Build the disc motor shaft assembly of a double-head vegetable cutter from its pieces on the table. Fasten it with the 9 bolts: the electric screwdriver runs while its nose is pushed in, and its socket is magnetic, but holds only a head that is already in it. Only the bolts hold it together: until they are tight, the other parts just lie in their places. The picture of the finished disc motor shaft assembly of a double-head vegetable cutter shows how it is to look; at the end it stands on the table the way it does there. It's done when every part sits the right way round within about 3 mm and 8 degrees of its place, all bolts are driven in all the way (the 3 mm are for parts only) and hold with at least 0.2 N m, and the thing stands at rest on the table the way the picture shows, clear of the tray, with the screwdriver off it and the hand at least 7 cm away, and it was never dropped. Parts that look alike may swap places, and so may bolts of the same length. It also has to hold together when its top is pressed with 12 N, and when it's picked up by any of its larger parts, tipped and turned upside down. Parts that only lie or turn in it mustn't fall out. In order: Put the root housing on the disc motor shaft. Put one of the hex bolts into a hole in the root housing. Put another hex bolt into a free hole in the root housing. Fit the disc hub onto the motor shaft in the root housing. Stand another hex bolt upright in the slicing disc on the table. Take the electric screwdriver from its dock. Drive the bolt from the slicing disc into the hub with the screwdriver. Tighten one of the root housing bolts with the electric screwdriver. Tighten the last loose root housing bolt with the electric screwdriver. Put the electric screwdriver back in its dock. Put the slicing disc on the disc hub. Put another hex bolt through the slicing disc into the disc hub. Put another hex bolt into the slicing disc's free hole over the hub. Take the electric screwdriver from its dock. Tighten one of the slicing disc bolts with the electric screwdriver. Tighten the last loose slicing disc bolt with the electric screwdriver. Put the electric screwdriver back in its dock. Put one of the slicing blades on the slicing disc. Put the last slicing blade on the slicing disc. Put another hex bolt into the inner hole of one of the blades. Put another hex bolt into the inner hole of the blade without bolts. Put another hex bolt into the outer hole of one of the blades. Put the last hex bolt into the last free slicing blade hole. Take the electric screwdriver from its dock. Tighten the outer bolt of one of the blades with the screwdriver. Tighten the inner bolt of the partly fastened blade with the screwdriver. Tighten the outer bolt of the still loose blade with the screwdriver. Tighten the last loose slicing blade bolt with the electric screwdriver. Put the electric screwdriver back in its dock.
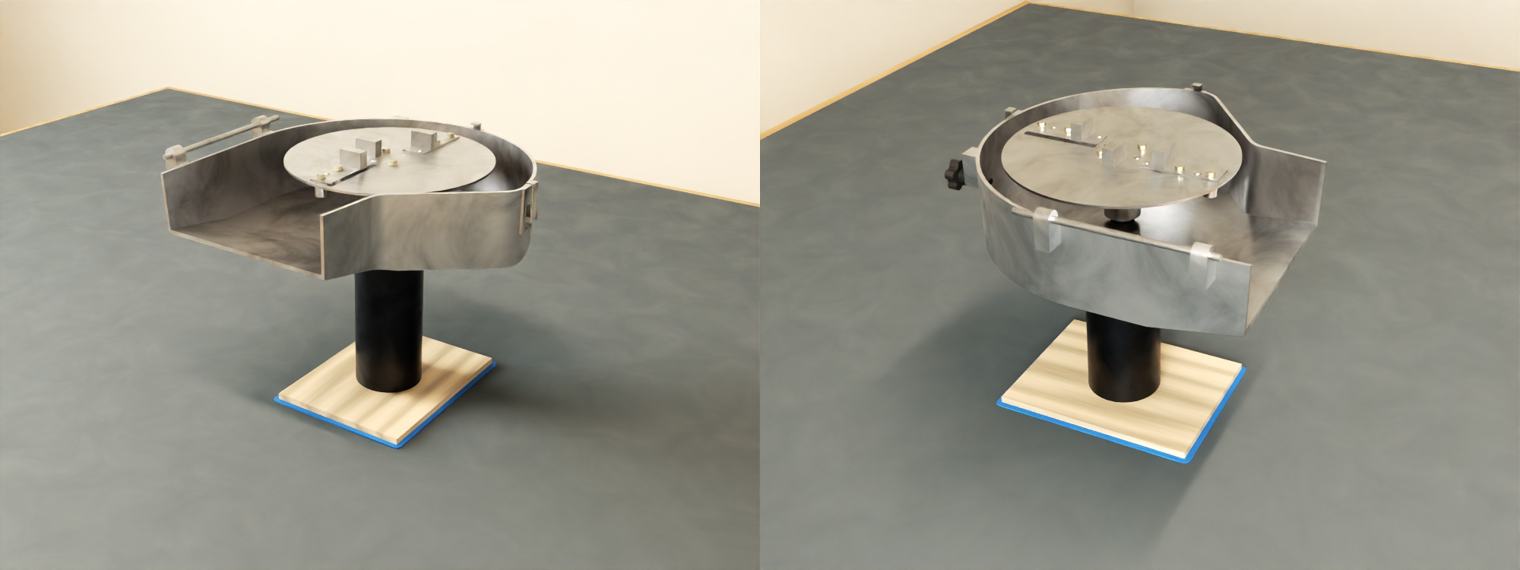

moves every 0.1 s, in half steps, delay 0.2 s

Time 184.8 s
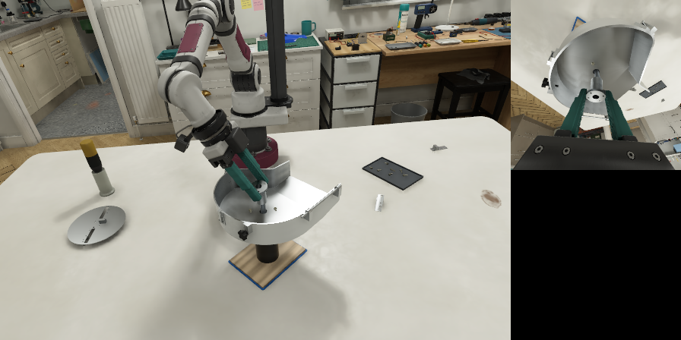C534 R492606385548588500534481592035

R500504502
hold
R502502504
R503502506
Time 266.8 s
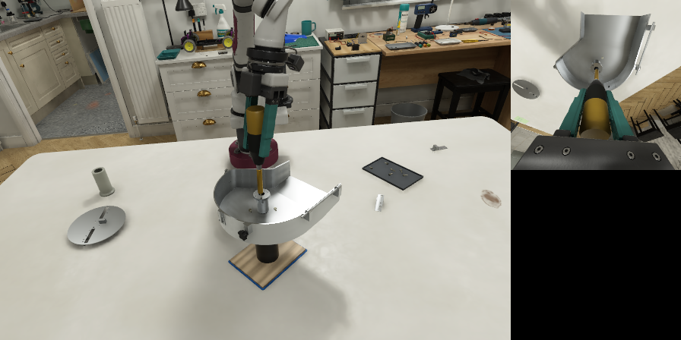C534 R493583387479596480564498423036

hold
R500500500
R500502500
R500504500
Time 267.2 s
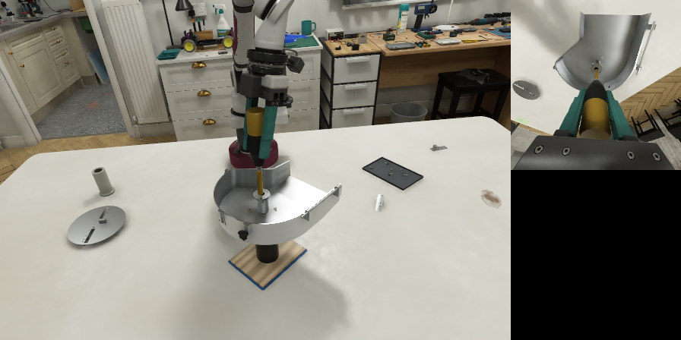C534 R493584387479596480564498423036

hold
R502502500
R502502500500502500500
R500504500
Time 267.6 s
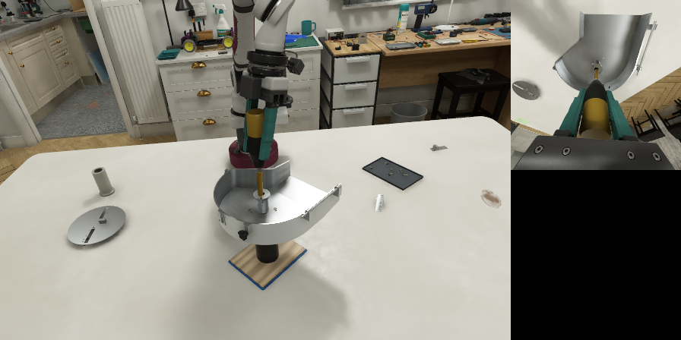C534 R493585387479596480564498423036

hold
R500502500
hold
R500502500
hold
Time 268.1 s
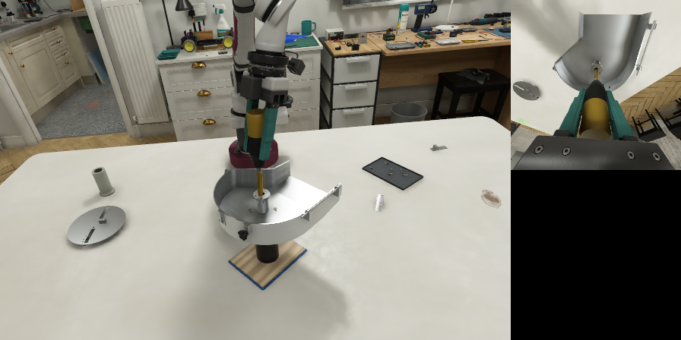C534 R493585387478596480563498422036

R500498500
hold
hold
hold
hold
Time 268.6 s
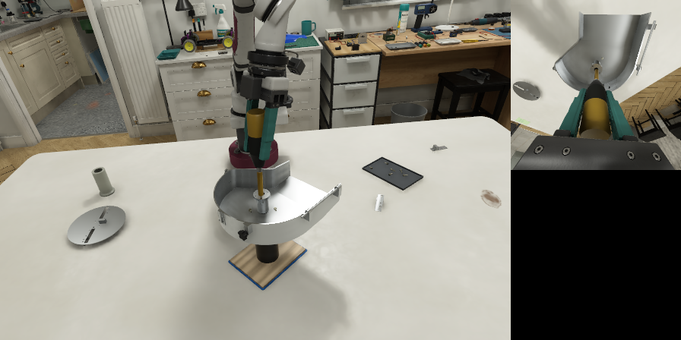C534 R493585387479596480563498422036

hold
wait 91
R500496500
R500494500
R500492500504500498500
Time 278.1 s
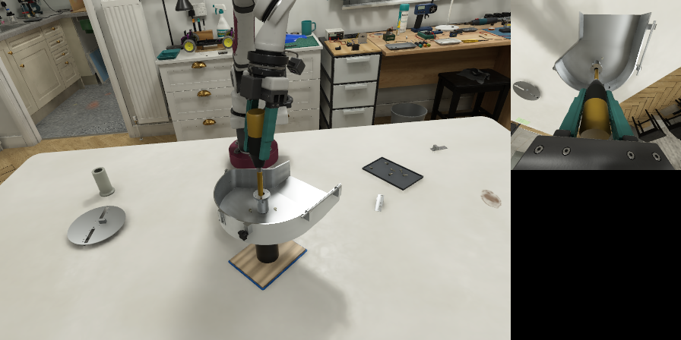C534 R493585387478596480563498422036

R498492500506500495500
R498494498506500495500
hold
hold
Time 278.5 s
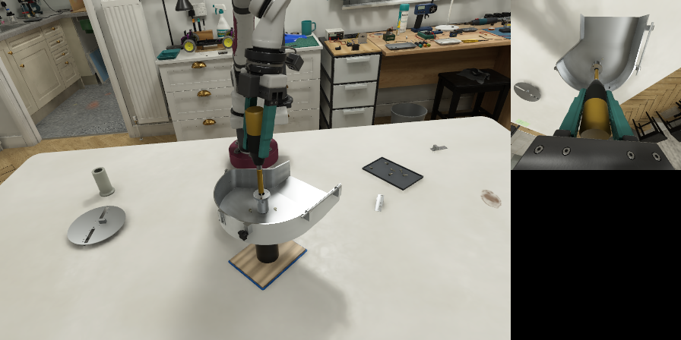C534 R493583387481597483563499422036

hold
hold
hold
hold
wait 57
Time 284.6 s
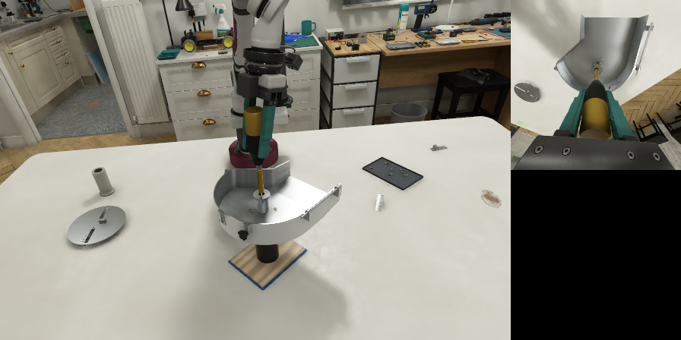C534 R493583387481597484563499422036

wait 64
R500500500500500498500
R498502500
R498504500
R500504502502500500500
R500506502
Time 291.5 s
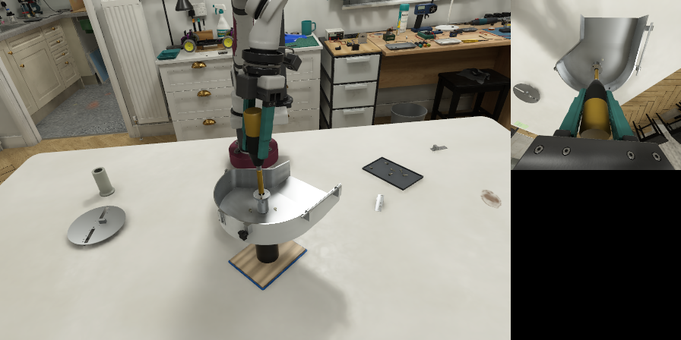C534 R493584387482597483563498422036

R500506500
R500506500
R500506500
R500504500
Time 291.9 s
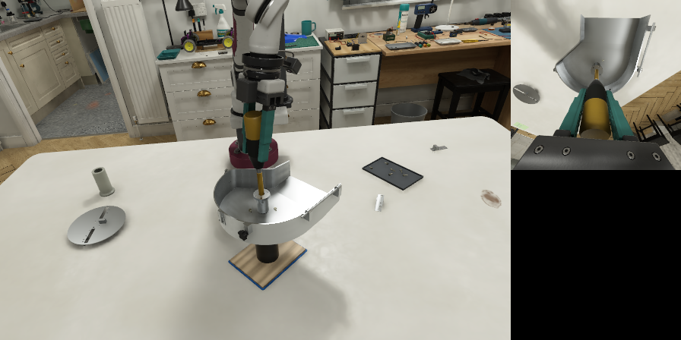C534 R493586387482597484563499422036

hold
hold
hold
hold
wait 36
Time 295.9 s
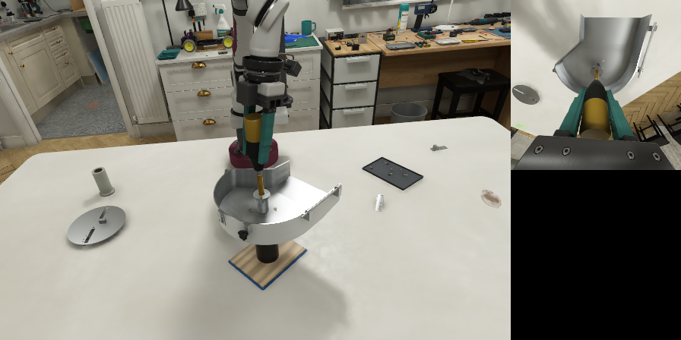C534 R493587387482597484563499422036

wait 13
R500500502
R500502502
R500502500
R500502500
hold
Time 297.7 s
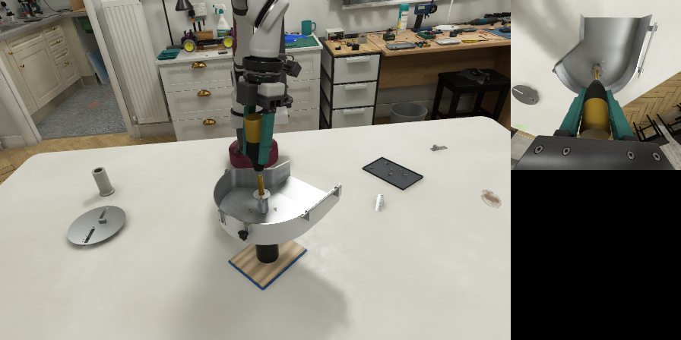C534 R493587387482597484563499422036

hold
R500504500
hold
R500504500
hold
R500506500
hold
R500506500
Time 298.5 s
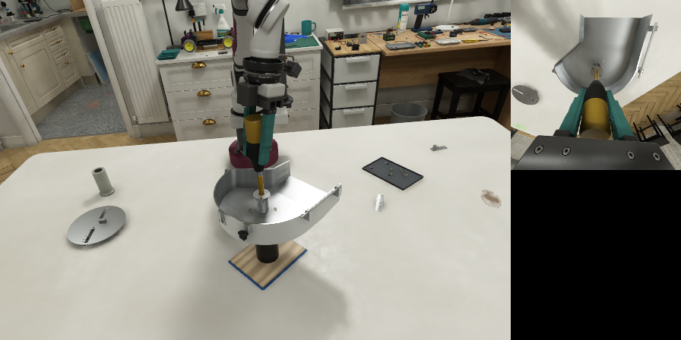C534 R493587387482597484563499422036

R500506500
R500508500
hold
hold
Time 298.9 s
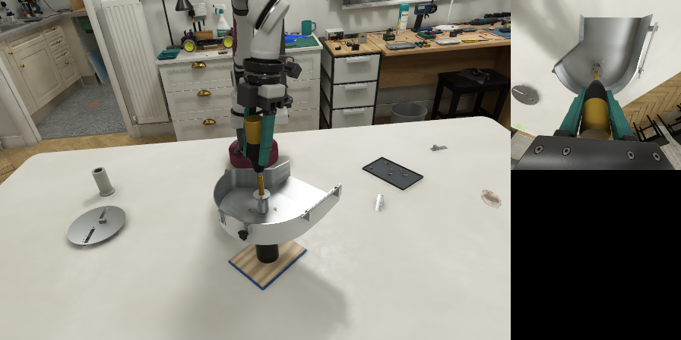C534 R493588387482597484563499422036

R500508500
hold
hold
hold
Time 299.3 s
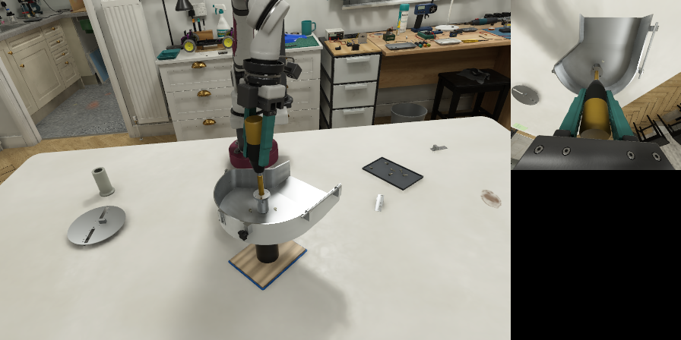C534 R493588387482597484563499422036

hold
hold
hold
hold
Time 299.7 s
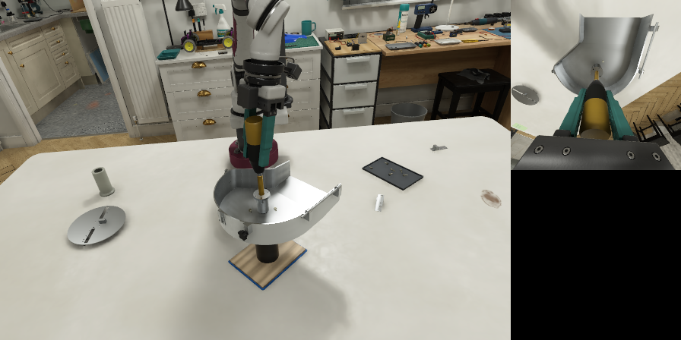C534 R493588387482597484563499422036

hold
hold
hold
hold
